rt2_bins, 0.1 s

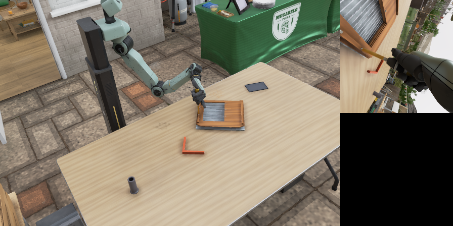R 284 -537 176, -88 -31 -37, 35 -93 -6, 0, tips 80 114 94, 28 39 86, 7 37 70, -15 36 61. Base. Camera -449 -1860 1331, 31 71 -63, 88 -47 -10

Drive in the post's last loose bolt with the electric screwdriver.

0 128 128 127 128 128 128 254 128 128 128 128 128 128 128 128 128 128 128 128 128 128 128
